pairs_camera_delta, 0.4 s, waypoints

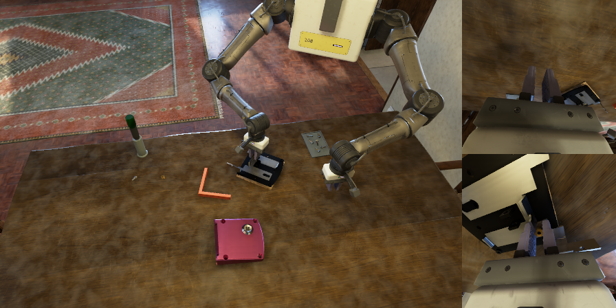R 104 1 1361, -1 70 71, -81 -43 41, 16. L 375 114 1147, 2 65 76, -99 12 -7, 16. Base. Camera 1095, -1 -63 -77

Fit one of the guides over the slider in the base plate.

R: position x=+1 y=+0 z=+1 grip=-8 | base forward=+0 left=+0 turn_left=+0.0
